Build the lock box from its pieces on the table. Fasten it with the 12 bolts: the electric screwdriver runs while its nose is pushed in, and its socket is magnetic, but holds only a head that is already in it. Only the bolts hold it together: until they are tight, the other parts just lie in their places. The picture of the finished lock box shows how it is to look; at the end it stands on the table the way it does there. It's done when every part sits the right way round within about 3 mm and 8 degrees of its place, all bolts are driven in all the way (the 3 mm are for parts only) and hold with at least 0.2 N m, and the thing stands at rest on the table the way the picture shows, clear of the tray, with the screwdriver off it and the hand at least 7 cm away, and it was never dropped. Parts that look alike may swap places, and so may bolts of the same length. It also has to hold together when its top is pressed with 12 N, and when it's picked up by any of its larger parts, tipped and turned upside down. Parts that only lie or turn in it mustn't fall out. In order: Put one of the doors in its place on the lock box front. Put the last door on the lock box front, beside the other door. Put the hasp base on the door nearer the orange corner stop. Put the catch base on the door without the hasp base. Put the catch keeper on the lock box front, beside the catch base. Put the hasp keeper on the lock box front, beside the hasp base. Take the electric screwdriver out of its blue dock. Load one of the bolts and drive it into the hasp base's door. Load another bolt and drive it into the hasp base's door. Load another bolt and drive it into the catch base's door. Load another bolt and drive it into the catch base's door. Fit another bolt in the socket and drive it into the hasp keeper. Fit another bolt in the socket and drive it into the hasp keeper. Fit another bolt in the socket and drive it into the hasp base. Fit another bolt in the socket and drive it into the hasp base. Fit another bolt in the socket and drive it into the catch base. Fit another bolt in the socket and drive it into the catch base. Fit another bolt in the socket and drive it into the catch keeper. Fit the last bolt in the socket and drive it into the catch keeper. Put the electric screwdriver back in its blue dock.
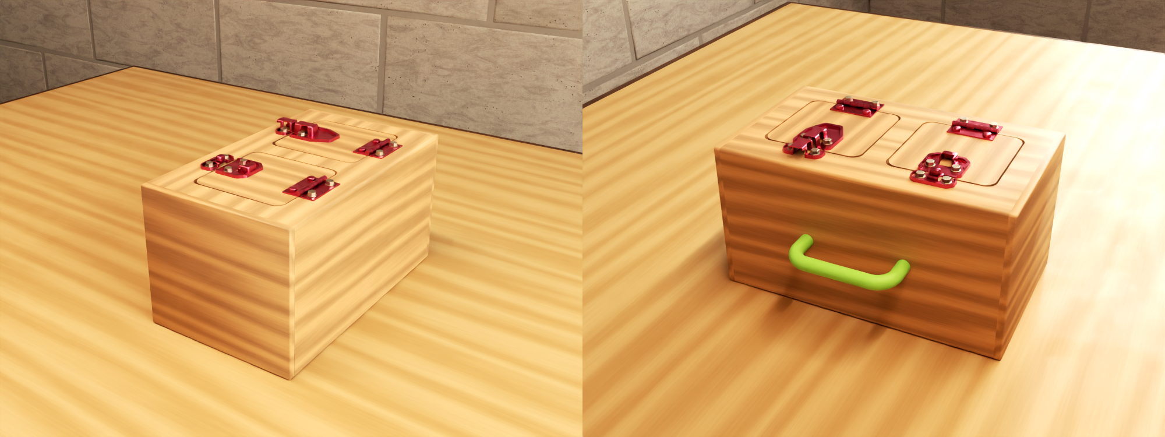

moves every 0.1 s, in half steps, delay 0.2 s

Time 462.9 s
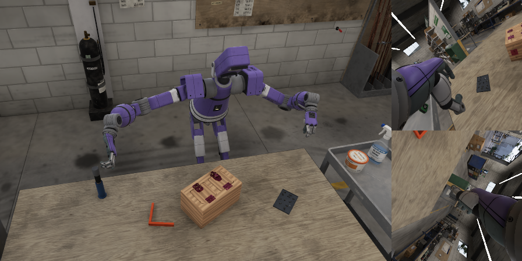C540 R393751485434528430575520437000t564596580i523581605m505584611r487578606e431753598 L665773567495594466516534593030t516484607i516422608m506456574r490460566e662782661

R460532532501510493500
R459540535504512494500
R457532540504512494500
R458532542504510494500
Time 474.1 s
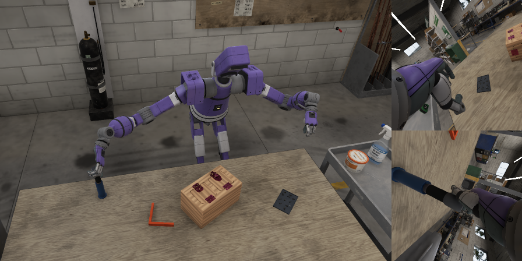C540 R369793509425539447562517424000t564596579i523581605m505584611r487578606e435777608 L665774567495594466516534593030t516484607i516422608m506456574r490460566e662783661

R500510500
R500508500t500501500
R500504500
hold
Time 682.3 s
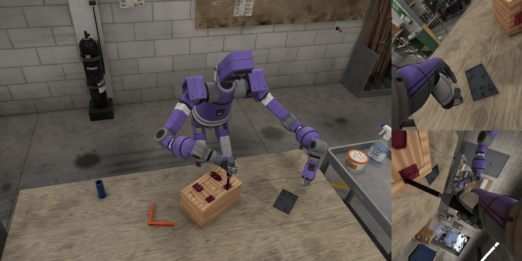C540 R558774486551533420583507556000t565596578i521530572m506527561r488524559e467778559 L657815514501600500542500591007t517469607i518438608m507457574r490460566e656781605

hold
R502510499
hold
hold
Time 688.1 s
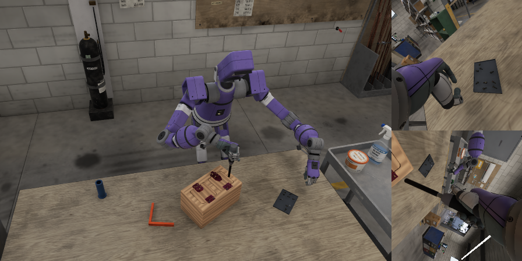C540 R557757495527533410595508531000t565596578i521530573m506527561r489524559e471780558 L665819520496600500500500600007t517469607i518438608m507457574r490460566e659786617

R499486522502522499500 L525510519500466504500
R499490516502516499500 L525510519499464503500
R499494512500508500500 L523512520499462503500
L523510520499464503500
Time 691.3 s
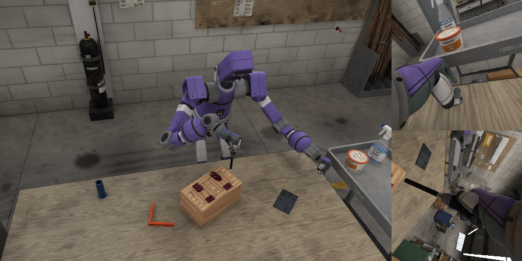C540 R556753502508533406599507511000t565596578i521530573m506527561r489524559e475780556 L708837554516597480418502443007t517469607i518438608m507457574r490460566e647799617

L512506512499480498500
L508504507499486498500
L504502505499490498500
L503500501
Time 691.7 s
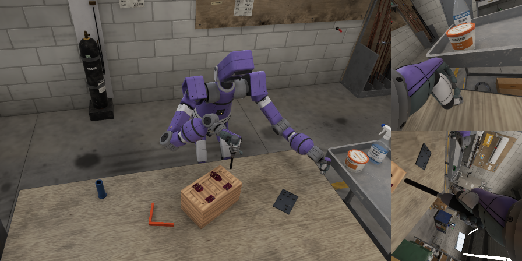C540 R556753502508533406599507511000t565596578i521530573m506527561r489524559e475780556 L711838557520596482430501429007t517469607i518438608m507457574r490460566e646797613

hold
hold
hold
hold
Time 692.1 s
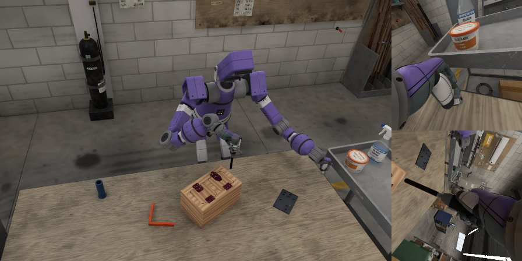C540 R556753502508533406599506511000t565596578i521530573m506527561r489524559e475780556 L712839557522596482432501427007t517469607i518438608m507457574r490460566e646797613

hold
B500498498
B501493494
R498500501 B502487490
B503481486
B504476483
B504472480
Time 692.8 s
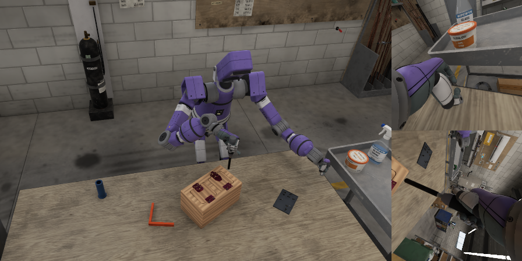C540 R550753500506533406599507509000t565596578i521530573m506527561r489525559e467780556 L706839552521596481431501428007t517469607i518438608m507457574r490460566e641797608

B504469477
B504467475
B504465473
B505464472
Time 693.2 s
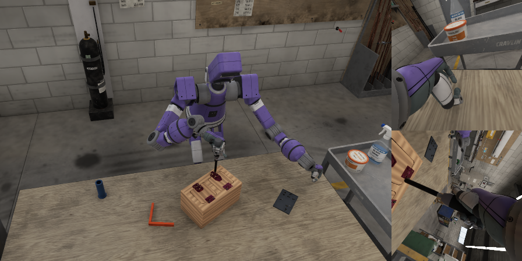C540 R529753496500533406600506503000t565596578i521530573m506527561r489524559e449780557 L688839537520596480426502433007t517469607i518438608m507457574r490460566e626797597

B505465473
B505465473
B504466474
B504470477
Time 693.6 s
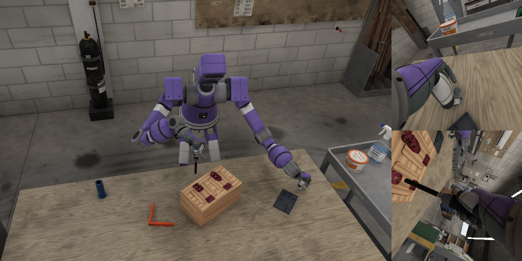C540 R502754492493533406600507495000t565596578i521530573m506527561r489525559e427780560 L664839520518596479421502439007t517469607i518438608m507457574r490460566e606797585

B504473480
B503478483
B502482486
B502488490
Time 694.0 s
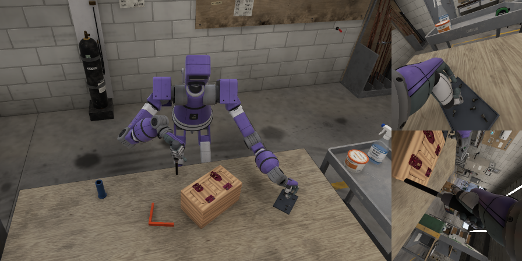C540 R479754490486533407599506488000t565596578i521530573m506527561r489524559e411780563 L643838508517596478417502444007t517469607i518438608m507457574r490460566e591797576

B501493495
hold
hold
hold
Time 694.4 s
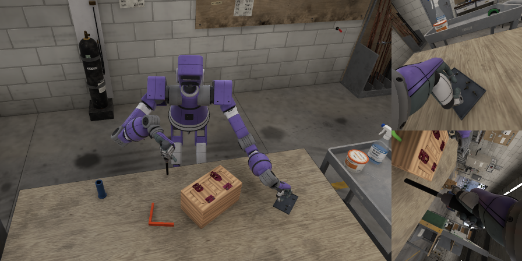C540 R471754490484533407599506485000t565596578i521530573m506527561r489524559e406780564 L635839503516596477415502447007t517469607i518438608m507457574r490460566e587797574

hold
hold
hold
hold
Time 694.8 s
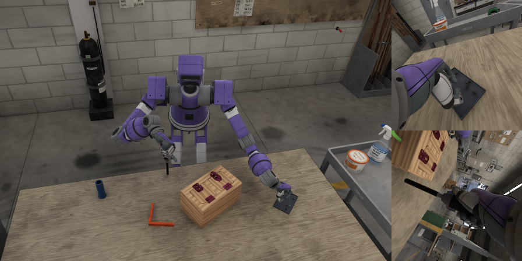C540 R471753490484533407599506485000t565596578i521530573m506527561r489524559e406780564 L635839504516596477415501447007t517469607i518438608m507457574r490460566e587797574

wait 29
L503504496
L506510493500502500500
L508518489500504500500
L512524488500504500500
L512524488500504500500
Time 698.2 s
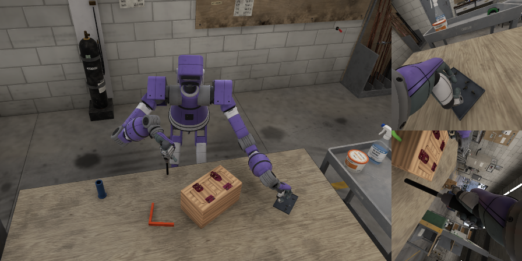C540 R471753490484533407599506485000t565596578i521530573m506527561r489524559e406780564 L636840502516596477415502447007t517469607i518438608m507457574r490460566e586796573

L508522489
L505520496500502500500
L502514499
L500510500
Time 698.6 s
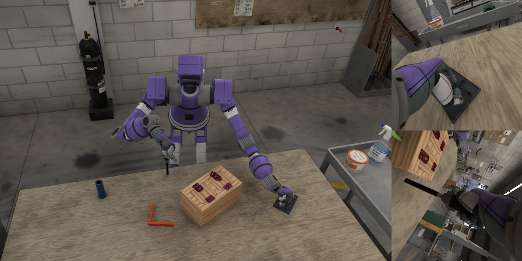C540 R471753490484533407599507485000t565596578i521530573m506527561r489525559e406780564 L638845500515596477414501449007t517469607i518438608m507457574r490460566e586795570

hold
L500502500
hold
hold
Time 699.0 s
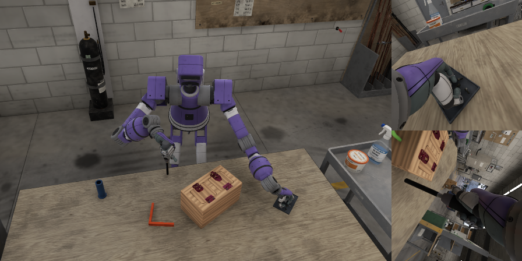C540 R471753490484533407599506485000t565596578i521530573m506527561r489525559e406780564 L638847500515596477414502450007t517469607i518438608m507457574r490460566e585795570

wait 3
L500502500
hold
L500502500
L500502500
L500504500
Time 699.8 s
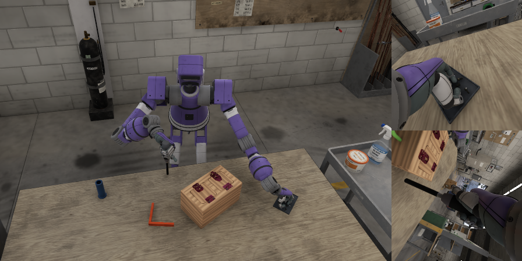C540 R471753490484533407599506485000t565596578i521530573m506527561r489524559e406780564 L638847500515596477414502450007t517469607i518438608m507457574r490460566e585795570

L500504500
hold
hold
hold
hold
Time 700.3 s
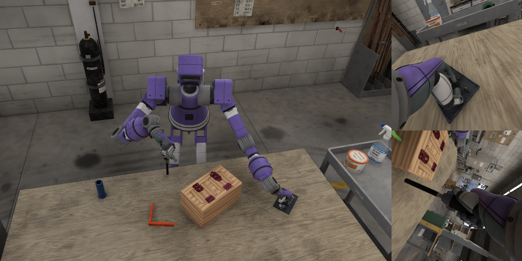C540 R471753490484533407599506485000t565596578i521530573m506527561r489524559e406780564 L638848500515596477414501450007t517469606i518438608m507457574r490460566e585795570

Le490504498
hold
hold
hold
L500504500
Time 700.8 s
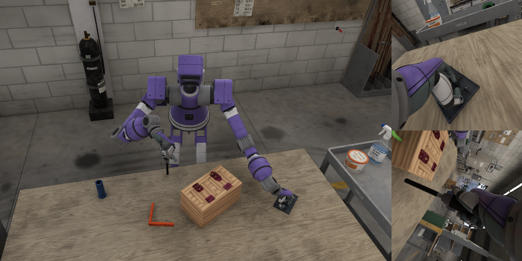C540 R471753490484533407599506485000t565596578i521530573m506527561r489524559e406780564 L638848500515596477414501450007t518468606i518438608m507457574r490460566e584795570

hold
Lt500500501
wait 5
Le489504496
hold
hold
hold
hold
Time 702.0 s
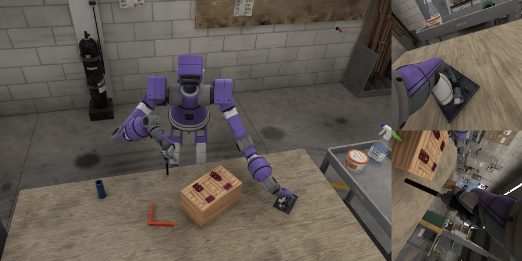C540 R471753490484533407599506485000t565596578i521530573m506527561r489525559e406780564 L638848500515596477414501450006t518468606i518438608m507457574r490460566e582796569

Lt499500500i500501500
Lt500497499i501503499m500500499r500500499
Lt500496498i501504498m500500497r500500497
Lt500496499
Li500503499m500500497r500500497
L500500500t500498500m500500497r500500497
Lm500500497
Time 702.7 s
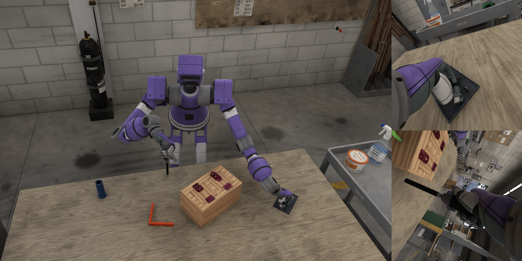C540 R471753490484533407599506485000t565596578i521530573m506527561r489525559e406780564 L638848500515596477414501450000t518464604i519442606m507456571r490460563e582796569

Lt500498500i500502500m500500497r500500497
Lm500500497r500499497
Lt500498500i500502500m500500497
Lt500498500m500500497r500499498
